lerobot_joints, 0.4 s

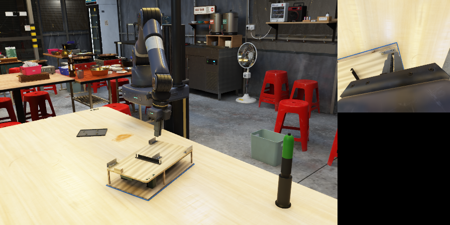R joints -64 63 67 -7 56 140, 307 464 868, 5 -14 -99, -95 -33 0, 6. Torso joints 588. Base. Camera 1018 1475 1332, -58 -76 -29, -79 61 -3
{"j1.pos": -64.3, "j2.pos": 63.5, "j3.pos": 67.4, "j4.pos": -7.2, "j5.pos": 55.8, "j6.pos": 139.8, "grip.pos": 5, "t1.pos": 588.4, "forward.pos": 0.0, "left.pos": 0.0, "turn_left.pos": 0.0}

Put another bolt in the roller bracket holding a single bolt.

{"j1.pos": -64.4, "j2.pos": 64.7, "j3.pos": 66.7, "j4.pos": -7.5, "j5.pos": 55.8, "j6.pos": 140.1, "grip.pos": 0, "t1.pos": 588.4, "forward.pos": 0.0, "left.pos": -0.2, "turn_left.pos": 0.0}
